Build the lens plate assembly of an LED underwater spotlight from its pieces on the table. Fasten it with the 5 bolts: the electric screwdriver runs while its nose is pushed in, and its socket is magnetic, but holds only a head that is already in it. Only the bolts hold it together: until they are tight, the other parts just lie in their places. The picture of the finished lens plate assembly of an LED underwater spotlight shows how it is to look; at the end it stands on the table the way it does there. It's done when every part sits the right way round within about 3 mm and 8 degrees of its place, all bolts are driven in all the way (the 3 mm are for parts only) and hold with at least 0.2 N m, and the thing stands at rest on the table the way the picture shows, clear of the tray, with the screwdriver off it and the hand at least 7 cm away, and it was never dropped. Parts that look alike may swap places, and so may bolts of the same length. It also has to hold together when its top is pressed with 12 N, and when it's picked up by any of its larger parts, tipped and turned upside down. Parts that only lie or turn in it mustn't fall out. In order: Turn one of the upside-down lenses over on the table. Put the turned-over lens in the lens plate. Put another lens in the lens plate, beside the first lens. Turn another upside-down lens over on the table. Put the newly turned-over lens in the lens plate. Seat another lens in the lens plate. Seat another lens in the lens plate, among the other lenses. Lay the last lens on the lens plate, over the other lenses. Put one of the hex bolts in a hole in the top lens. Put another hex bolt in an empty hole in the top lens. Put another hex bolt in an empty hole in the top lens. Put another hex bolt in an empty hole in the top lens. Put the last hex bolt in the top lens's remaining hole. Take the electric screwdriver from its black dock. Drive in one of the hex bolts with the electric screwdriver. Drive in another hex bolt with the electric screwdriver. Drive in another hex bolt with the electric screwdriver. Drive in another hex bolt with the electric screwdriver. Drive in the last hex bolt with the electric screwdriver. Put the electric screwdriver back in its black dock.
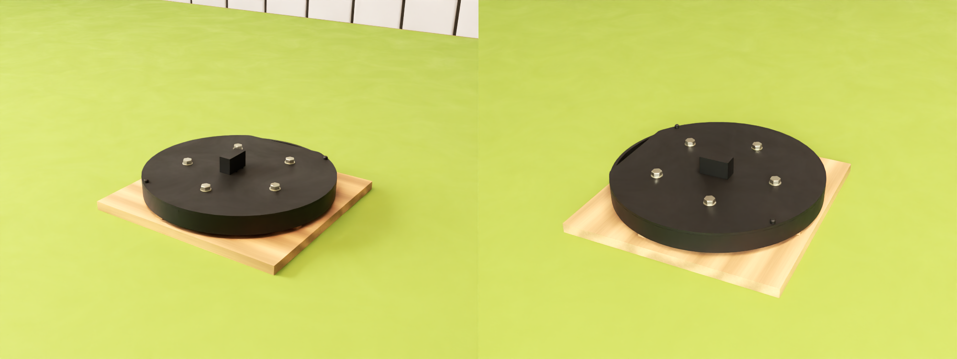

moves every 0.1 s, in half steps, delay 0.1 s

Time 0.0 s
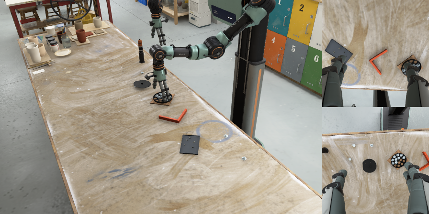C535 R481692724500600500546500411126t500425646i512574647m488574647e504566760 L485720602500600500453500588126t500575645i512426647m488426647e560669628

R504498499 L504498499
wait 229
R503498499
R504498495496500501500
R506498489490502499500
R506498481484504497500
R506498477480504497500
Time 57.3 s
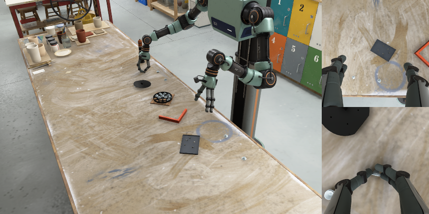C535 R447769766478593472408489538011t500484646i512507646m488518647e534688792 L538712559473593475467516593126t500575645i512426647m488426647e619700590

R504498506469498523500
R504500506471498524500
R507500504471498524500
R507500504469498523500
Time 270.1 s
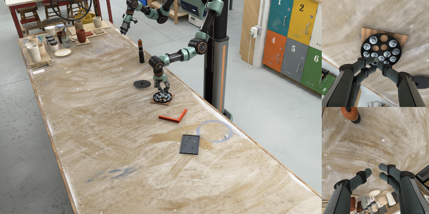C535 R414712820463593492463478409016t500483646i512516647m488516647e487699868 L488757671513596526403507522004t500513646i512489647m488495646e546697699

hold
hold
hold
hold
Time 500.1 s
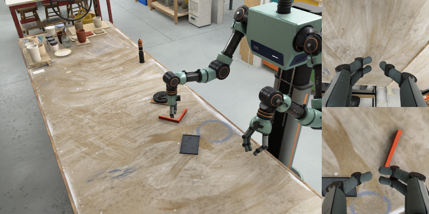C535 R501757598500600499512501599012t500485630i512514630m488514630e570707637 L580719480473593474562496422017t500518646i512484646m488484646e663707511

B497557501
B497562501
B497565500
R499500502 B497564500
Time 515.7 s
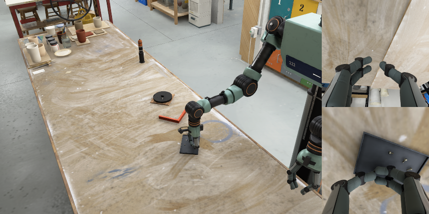C535 R526772549500600499480501598000t500493630i512508630m488505630e596706588 L609720431473593474562496422017t500518646i512484646m488484646e691707462

R502484501
R501468503500502500500
R501450509
R502440520500504500500
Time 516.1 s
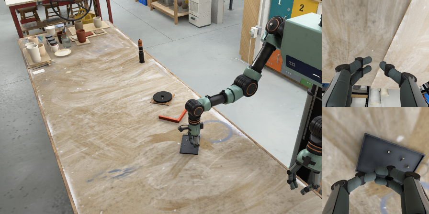C535 R526768549500600499480501598000t500493630i512508630m488505630e596706588 L609720431473593474562496422017t500518646i512484646m488484646e691707462

R501442536500504500500
R500454557500504500500
R501476578500504500500
R502492596500506500500
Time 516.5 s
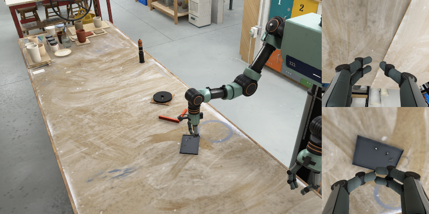C535 R526757558500600499483501599000t500493630i512508630m488505630e597708593 L609720431473593474562496422017t500518646i512484646m488484646e691707462

R504498607501506498500
R505500605501506498500
R505500605500506500500
R503500604500506500500
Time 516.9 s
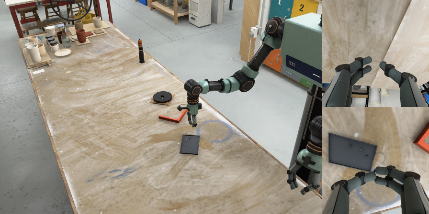C535 R527757579500600499487501599000t500493630i512508630m488505630e598712610 L609720431473593474562496422017t500518646i512484646m488484646e691707462

R501500604
R499498603500504500500
R499496603500506500500
R501494599500506500500
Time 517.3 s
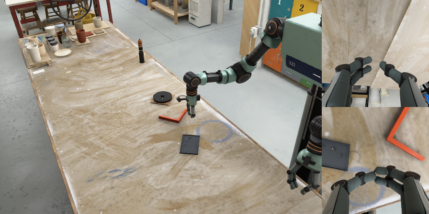C535 R527757600500600499491501600000t500493630i512508630m488505630e599710631 L609720431473593474562496422017t500518646i512484646m488484646e691707462

R503496587501504498500
R503498566500504500500
R502498545
R502496526
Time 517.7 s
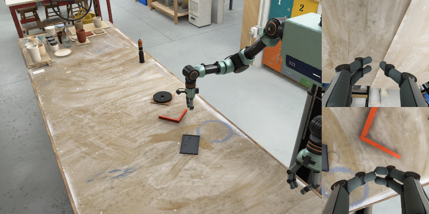C535 R527757617500600499494501600000t500493629i512508630m488505630e600703648 L609720432473593474562496422017t500518646i512484646m488484646e691707462

R503496509
R503498503
hold
hold
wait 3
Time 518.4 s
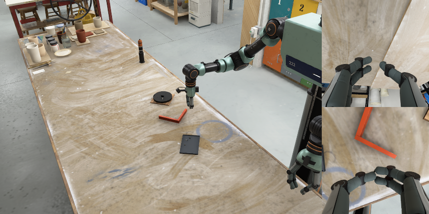C535 R527757619500600500494500600000t500493629i512508630m488505630e600702652 L609720431473593474562496422017t500518646i512484646m488484646e691707462

hold
B500497500
B501488500
B501474500
B502461501
B502449501
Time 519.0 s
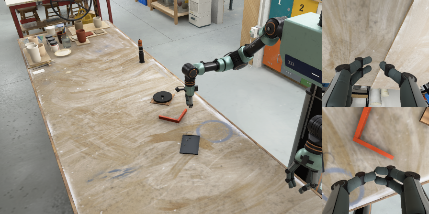C535 R525756622499600500494500600000t500493629i512508630m488505630e598702656 L607720434473593475562497422017t500518646i512484646m488484646e689707466

B503441500
B503435500
B503435500
B502437501
